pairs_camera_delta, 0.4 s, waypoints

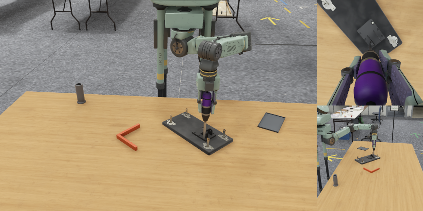R 195 10 1213, 2 87 50, 100 -2 -1, 36. Base. Camera 788, -1 -87 -50

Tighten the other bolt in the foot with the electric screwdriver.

position x=-1 y=-1 z=-1 rotation rx=+0.2 ry=-0.1 rz=+0.1 grip=-15 | base forward=+0 left=+0 turn_left=+0.0
